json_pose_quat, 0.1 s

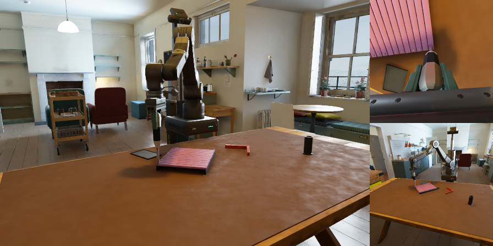R 484 -469 202, 0 0 -100, 67 -74 0, 33. Base. Camera 1463 -921 415, -84 51 -19, 52 85 -1
{"arm": {"position": [0.484, -0.469, 0.202], "rotation": [0.002, 0.934, 0.357, 0.001], "gripper": 0.033}, "base": [0.000, 0.000, 0.000]}

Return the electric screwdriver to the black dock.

{"arm": {"position": [0.483, -0.468, 0.196], "rotation": [0.001, 0.934, 0.357, -0.001], "gripper": 0.000}}
